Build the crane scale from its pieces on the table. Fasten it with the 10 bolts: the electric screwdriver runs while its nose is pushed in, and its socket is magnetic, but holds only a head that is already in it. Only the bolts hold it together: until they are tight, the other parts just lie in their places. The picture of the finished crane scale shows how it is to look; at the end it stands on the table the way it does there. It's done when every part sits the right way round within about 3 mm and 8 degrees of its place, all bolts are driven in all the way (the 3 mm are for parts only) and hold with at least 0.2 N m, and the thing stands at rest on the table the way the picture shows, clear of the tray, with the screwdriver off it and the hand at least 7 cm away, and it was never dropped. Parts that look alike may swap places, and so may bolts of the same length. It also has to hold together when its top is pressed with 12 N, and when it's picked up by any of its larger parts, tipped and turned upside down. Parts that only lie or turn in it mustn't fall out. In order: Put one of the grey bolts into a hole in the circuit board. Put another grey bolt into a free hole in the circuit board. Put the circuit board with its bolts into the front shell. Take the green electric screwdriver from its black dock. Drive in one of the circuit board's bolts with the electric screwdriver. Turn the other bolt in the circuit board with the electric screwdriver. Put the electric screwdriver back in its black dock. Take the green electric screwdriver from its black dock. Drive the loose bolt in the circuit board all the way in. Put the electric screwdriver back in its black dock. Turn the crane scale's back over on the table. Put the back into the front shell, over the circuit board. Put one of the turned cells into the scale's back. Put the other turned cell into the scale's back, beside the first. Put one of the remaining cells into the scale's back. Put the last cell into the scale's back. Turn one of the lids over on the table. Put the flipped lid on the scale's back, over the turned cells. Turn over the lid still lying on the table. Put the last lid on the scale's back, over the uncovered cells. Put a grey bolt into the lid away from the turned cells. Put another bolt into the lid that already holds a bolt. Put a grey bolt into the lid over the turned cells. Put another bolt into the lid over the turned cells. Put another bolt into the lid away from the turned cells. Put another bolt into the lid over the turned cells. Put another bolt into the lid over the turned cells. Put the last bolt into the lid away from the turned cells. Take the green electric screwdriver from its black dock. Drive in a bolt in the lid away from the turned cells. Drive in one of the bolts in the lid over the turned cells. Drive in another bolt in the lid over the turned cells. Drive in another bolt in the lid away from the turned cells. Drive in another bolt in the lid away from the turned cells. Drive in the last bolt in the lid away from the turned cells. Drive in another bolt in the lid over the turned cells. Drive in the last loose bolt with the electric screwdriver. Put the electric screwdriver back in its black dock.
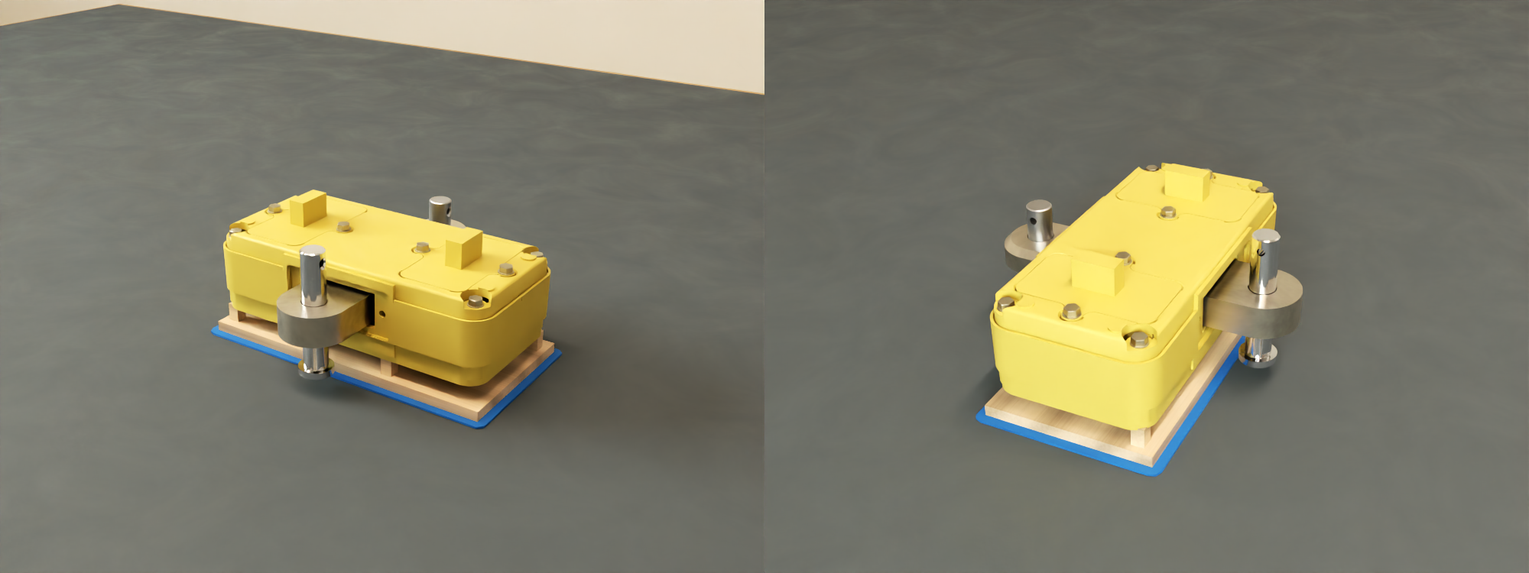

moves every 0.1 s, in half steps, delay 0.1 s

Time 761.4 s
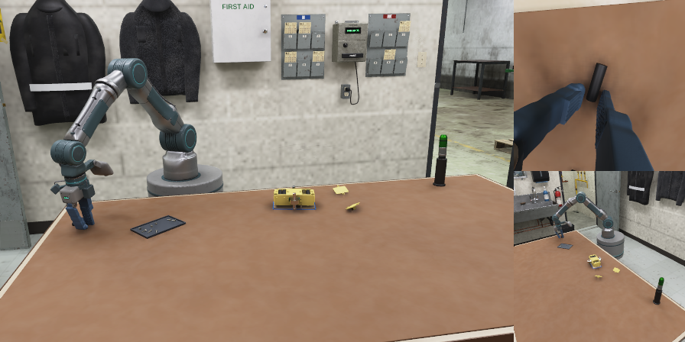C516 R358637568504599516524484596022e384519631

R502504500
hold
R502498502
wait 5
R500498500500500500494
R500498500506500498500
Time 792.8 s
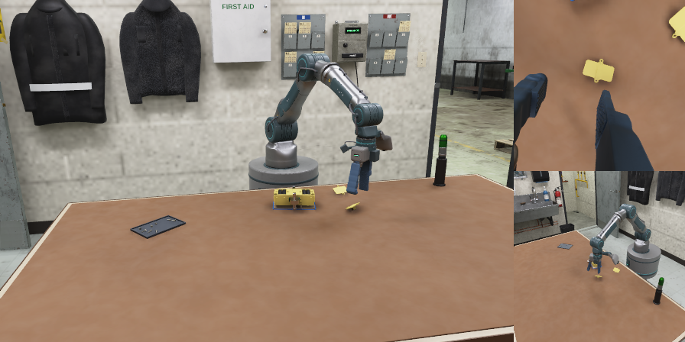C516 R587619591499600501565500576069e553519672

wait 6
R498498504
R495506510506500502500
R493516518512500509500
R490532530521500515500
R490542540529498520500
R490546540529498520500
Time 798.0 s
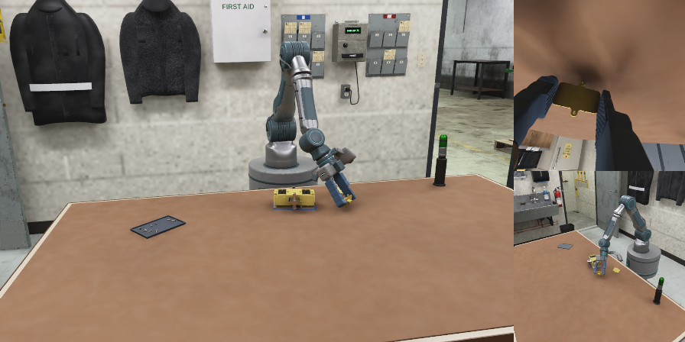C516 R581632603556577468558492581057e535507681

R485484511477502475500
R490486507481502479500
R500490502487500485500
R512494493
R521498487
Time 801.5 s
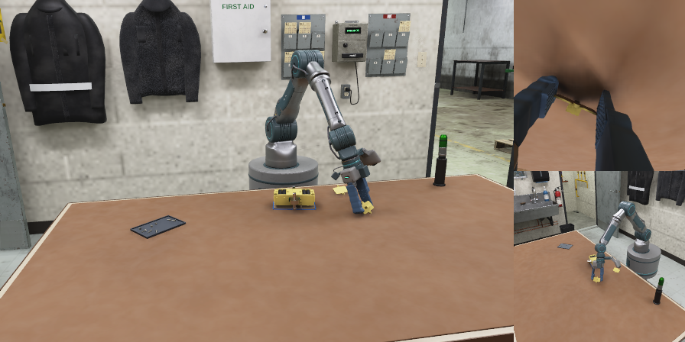C516 R593636594531594487560491579057e548516673

R492502504524500531500
R494498504513500517500
hold
hold
hold
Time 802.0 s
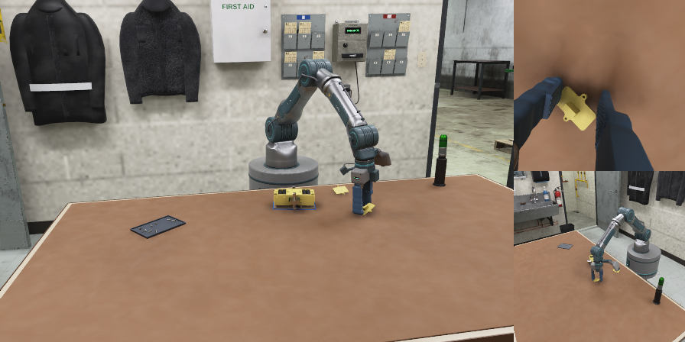C516 R592637594509599504563491577051e554524667

hold
R500496502500500500504
hold
hold
R498498502500500500518
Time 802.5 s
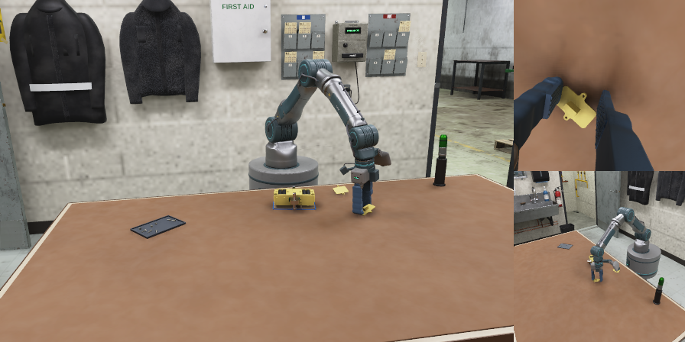C516 R592637594509599504563491577056e554524667

hold
hold
R500496502
hold
R500494504
R502492504
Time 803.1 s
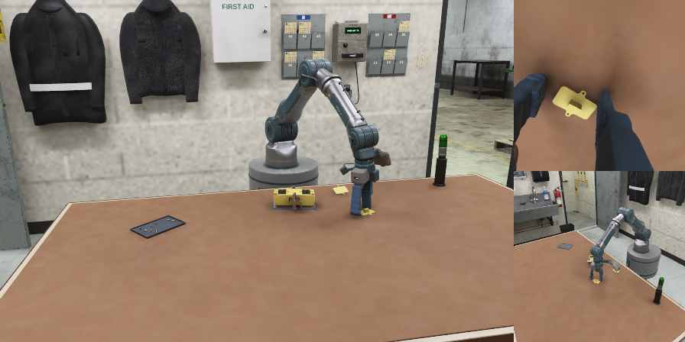C516 R592637594509599504563491577069e554524667

R502482504
R502468504
R500462504
R500466504
R498476504
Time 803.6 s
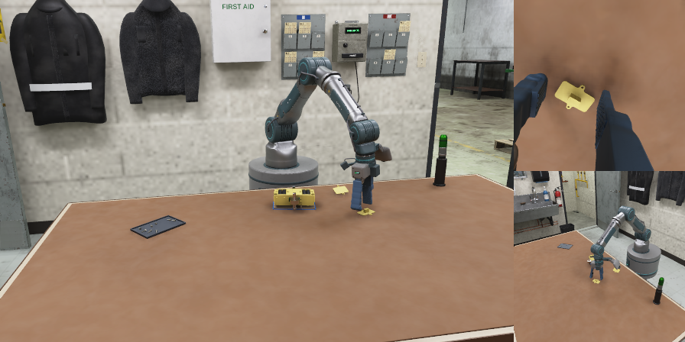C516 R592632595509599504563491577069e553522669

hold
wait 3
R500496502
hold
hold
hold
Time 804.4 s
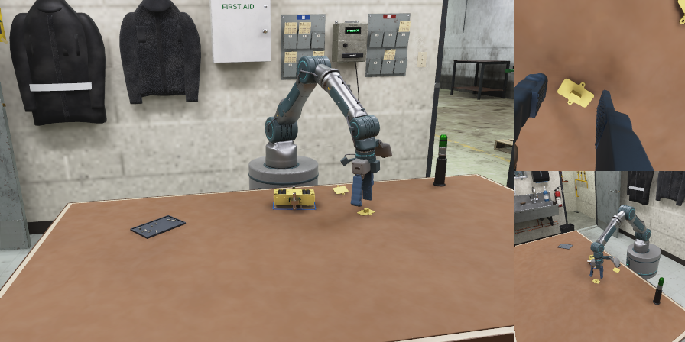C516 R592629595509599504563491577069e553521670

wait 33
R500498502500500500491
R500496498498504500500
R502494492498508502475
R507488480500516506500
R512486467500524508484
R514482461497530510500
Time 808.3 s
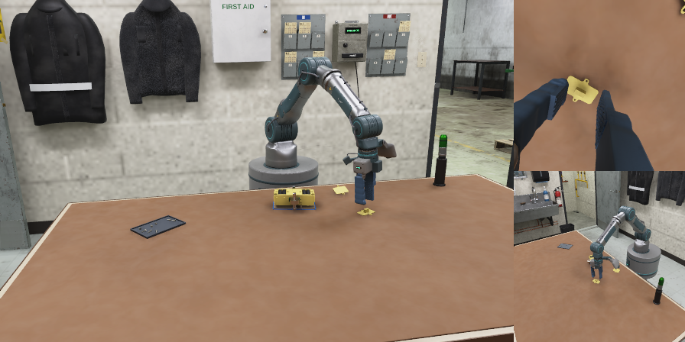C516 R593628591507600503569493572035e554522669

R516478461497532510500
R516478469498528508500
R509484476498520506500
R505490488498512504500
R502494496
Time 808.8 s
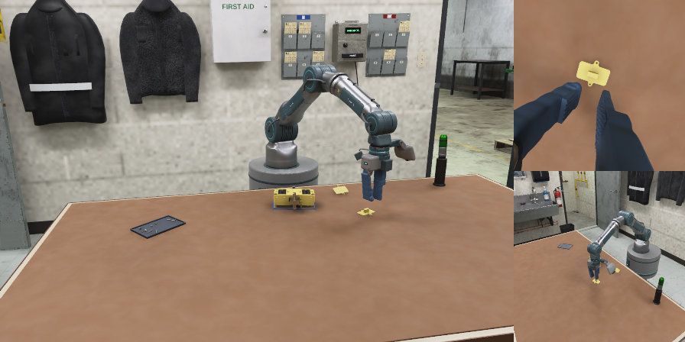C516 R597624582500600501584500554027e558529664

hold
hold
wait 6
R494502506500500498500
R489510511502500494500
R481520517505500490500
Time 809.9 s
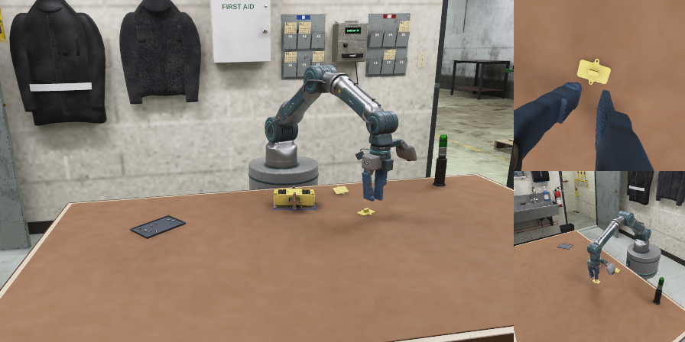C516 R597624582500600501585500553027e559529664

R475528523507500488500
R477534521507500490500
R485534513504500492500
R496528508
R498518506
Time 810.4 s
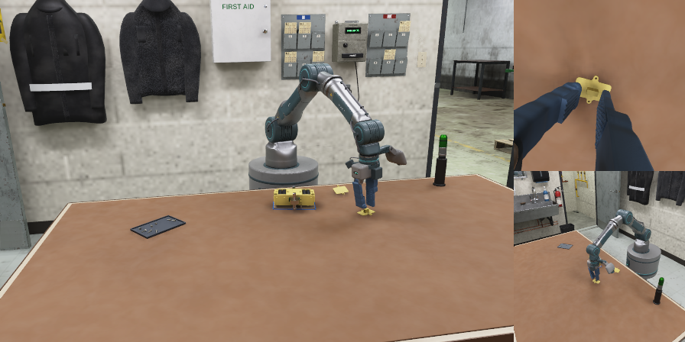C516 R593631586508600505585491553027e554528663

R500508504
hold
R500498502
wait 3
R500498502
R502502502
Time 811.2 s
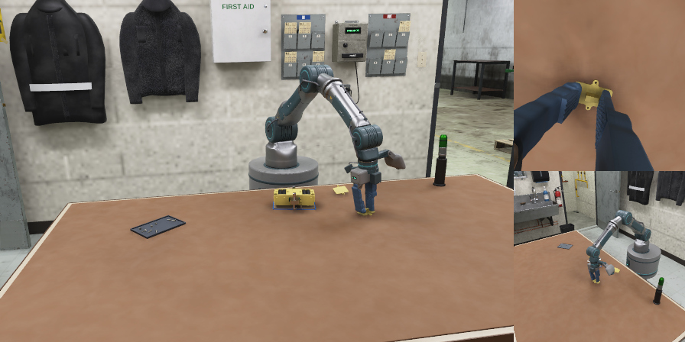C516 R592635587509599506584489552027e554529663

R502504504
R500504504
R498502504
R498502502
R498496502
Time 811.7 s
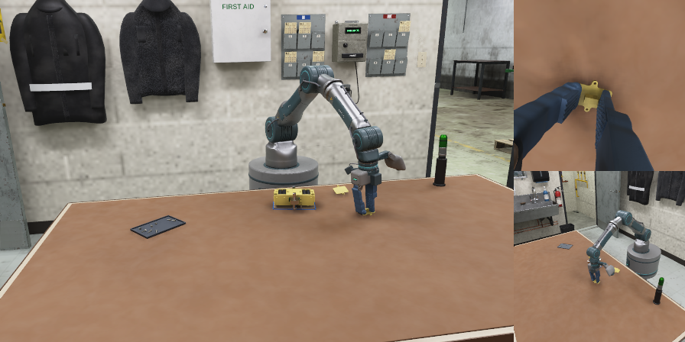C516 R593637587509599506584490553027e555529663

hold
hold
R500498502
hold
hold
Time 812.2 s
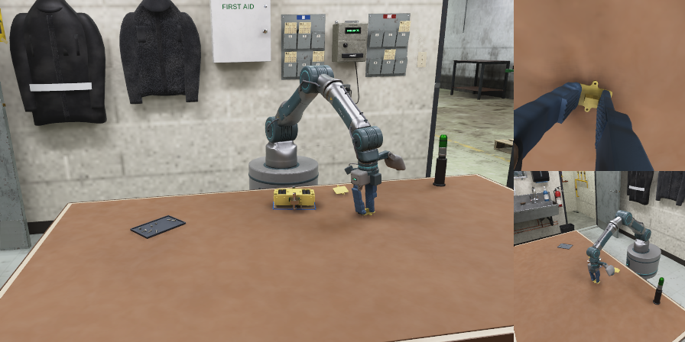C516 R593637587509599506584489552027e555529663

R500496502500500500493
R498496502502500498500
R498496502504500494483
R496498502505500490500
R496496502507500488500
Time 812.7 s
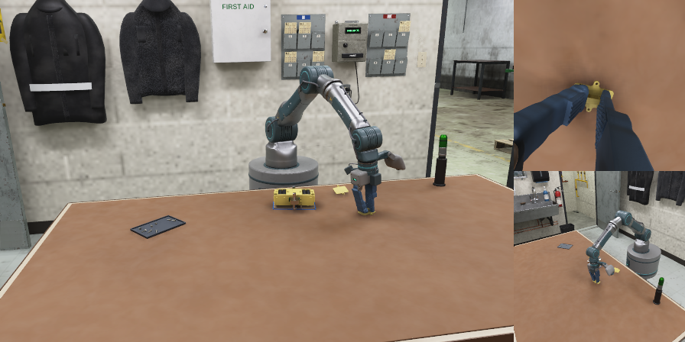C516 R593636587510599507584487552017e554530662

R496496504507500490500
R498498502504500494500
hold
R500498504500500498500
hold
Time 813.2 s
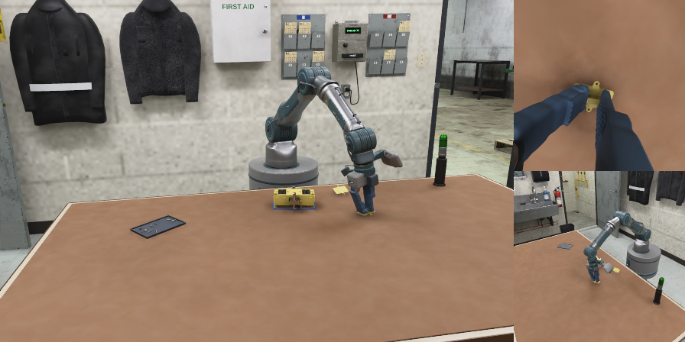C516 R592636587517598512583479552016e552531660

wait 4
R498498502
R498494502
R498488502
R498474502
R498464502
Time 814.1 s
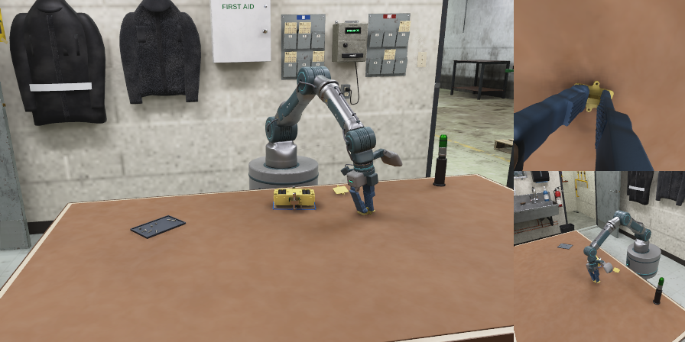C516 R592635587518598512583479552016e552530661

R500464500
R500472500
R500484502
hold
hold
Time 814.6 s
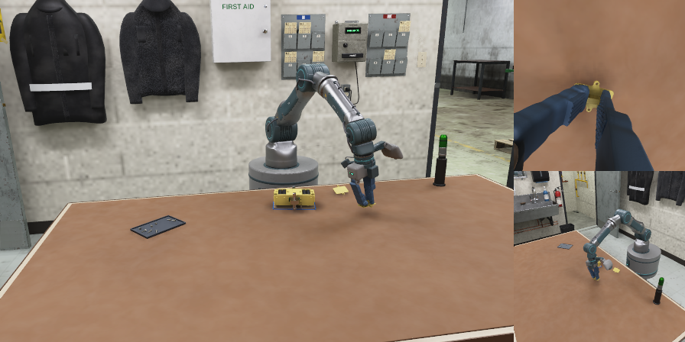C516 R592629587518598512583479552016e551528662

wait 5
R498492502
R496480502
R490468503500496500500
R478460509500492502500
R459460514498484502500
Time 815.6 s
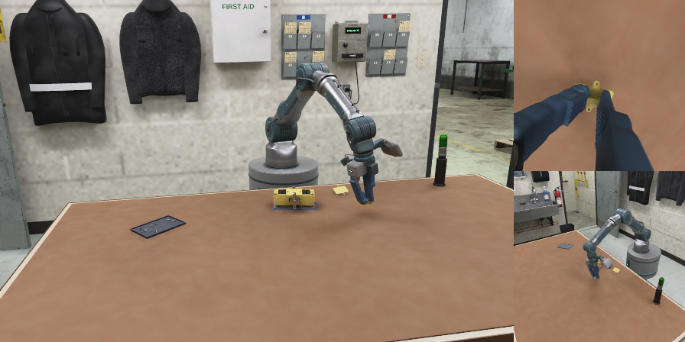C516 R592627587518598512583479552016e550527663

R435466521498476502500
R417476526498470502500
R406486529498466504500
R404490531498464504500
R400492531500462504500
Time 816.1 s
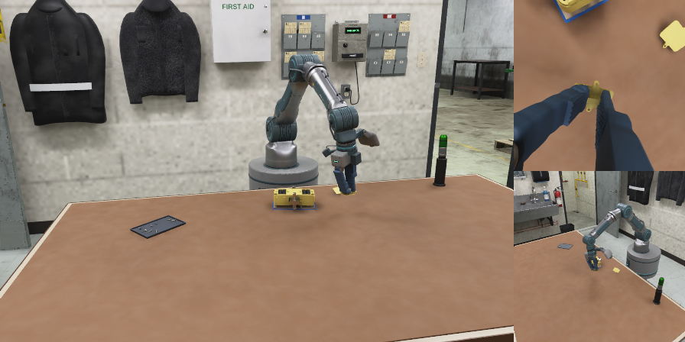C516 R574619592514598513569481570016e543518669

R398492531500462504500
R400492533502462504500
R402490537502462504500
R404492537502462502500
R402494535504462502500
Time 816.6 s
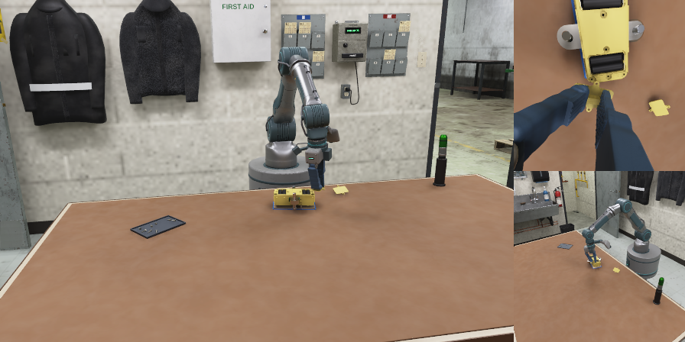C516 R548618600507598516541483589016e533512675

R402494533506464502500
R406496531506466502500
R418500528504470500500
R439504519502478500500
R463508512502486502500
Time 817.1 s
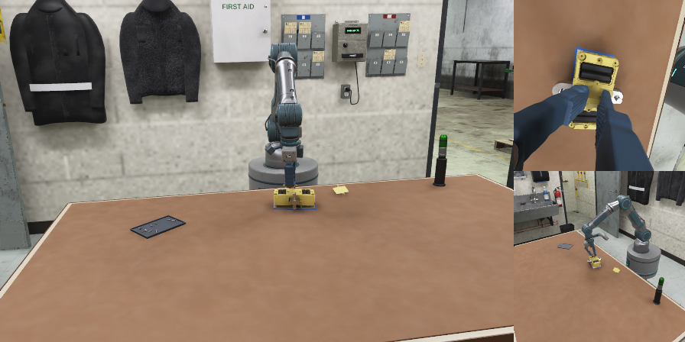C516 R524617608502598520511480597016e524508678

R482506507
hold
R498500502500500500500
R500498502
hold
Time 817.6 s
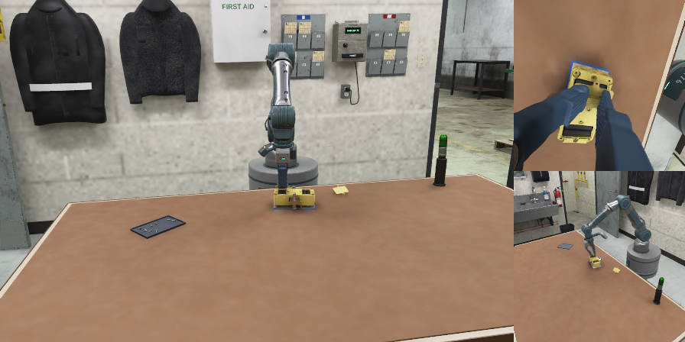C516 R519619609500598521505479598016e522508678

hold
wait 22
R498500502
R498502502498500500500
R496506502
R496510502
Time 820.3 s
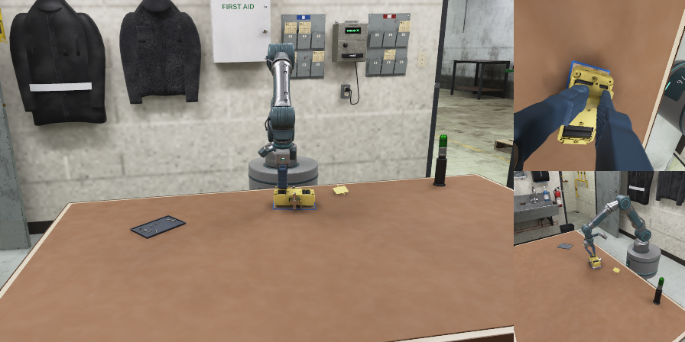C516 R519619609500598521505479598016e522509678

R498514500
R500512500
hold
R500500502
hold
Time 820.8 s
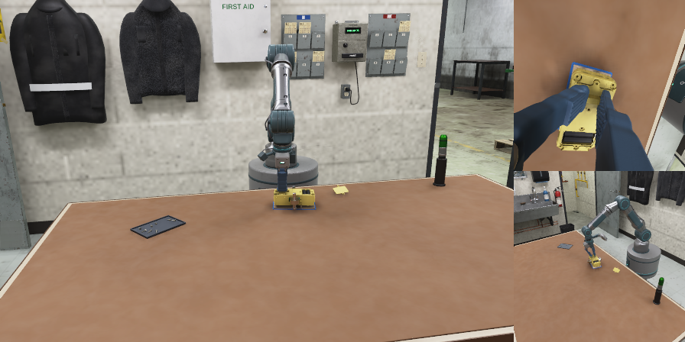C516 R519622609500598521505479598016e522510677

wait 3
R498498504
R498502504
R500504502
R500506502
R500498502
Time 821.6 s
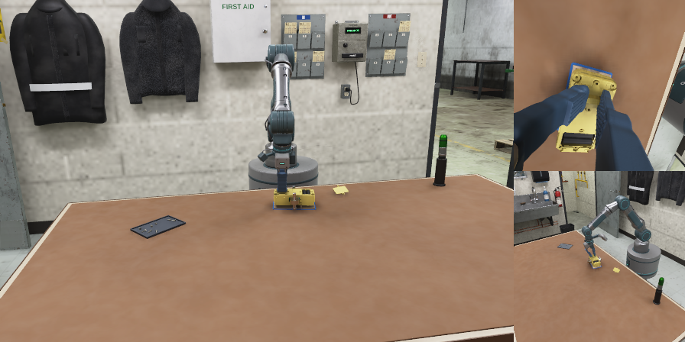C516 R519623609500598521505479598016e522510677

hold
hold
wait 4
R498498502
R498500500
R500502500500496500500
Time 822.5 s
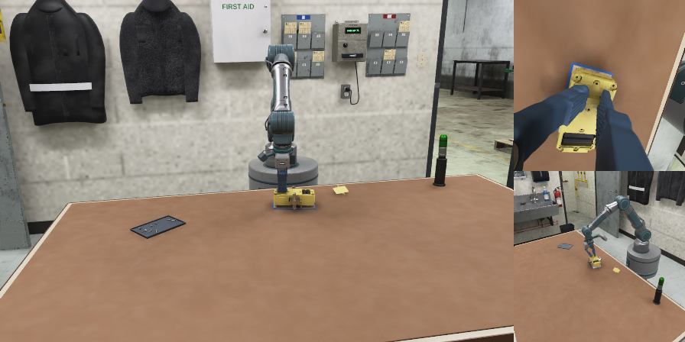C516 R519623609500598521505479598016e522510677

R500502498500492500500
R502504498
R504502500498502500500
R504502502498508500500
R504502504500510498500
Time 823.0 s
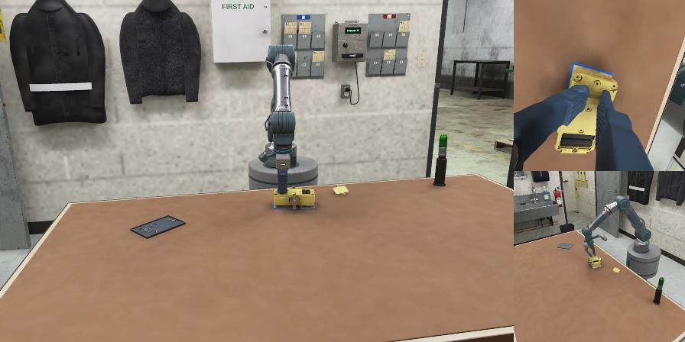C516 R519624609499598521504480598016e522510676

R502500506
R500502506500500500500
R498502506500494500500
R496502506500490500500
hold
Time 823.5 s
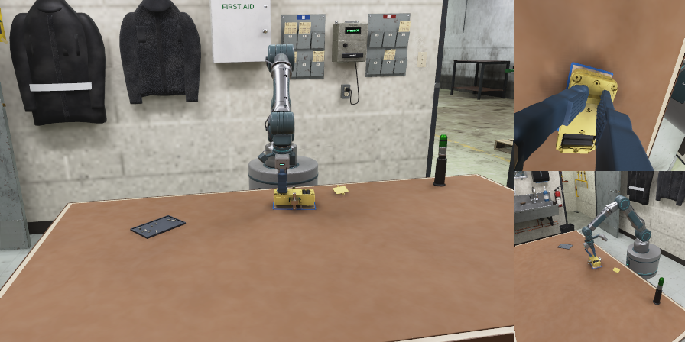C516 R519624609500598520505480598016e522510677

R496502504
R496502502502502500500
R496502500502508500500
R498502498500508500500
hold
